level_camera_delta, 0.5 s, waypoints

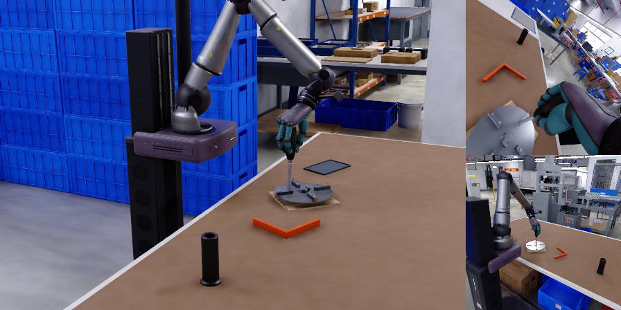R 170 515 1773, -8 99 -6, -79 -10 -61, 19, tips 16 31 123, 24 63 124, 6 67 124, -10 43 56, -22 42 50. Base. Camera 682, 0 29 96, 100 1 0

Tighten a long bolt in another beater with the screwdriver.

R503473498500500500485t501526490i498490497m499483493r500499501l500500500
